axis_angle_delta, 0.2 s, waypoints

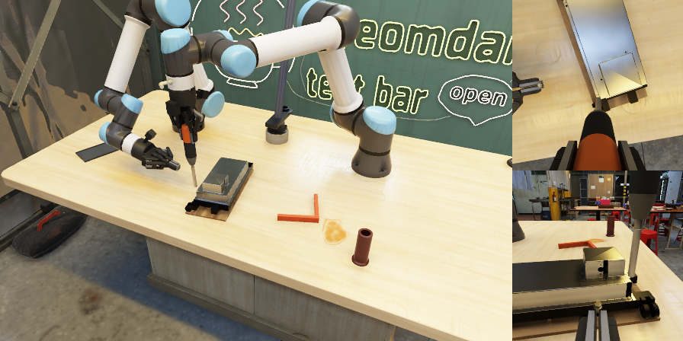R 499 -183 101, 0 97 -23, 100 0 0, 2. L 554 -64 274, -2 2 -100, 17 99 1, 35. Camera 1407 564 811, -76 -36 -54, -43 90 0

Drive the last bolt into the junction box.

right position: 0.0 0.0 0.0; rotation: -0.61 -0.77 0.20 0.7; gripper: 0.0
left position: -0.9 -1.8 2.2; rotation: -0.11 -0.06 0.99 5.1; gripper: 2.5
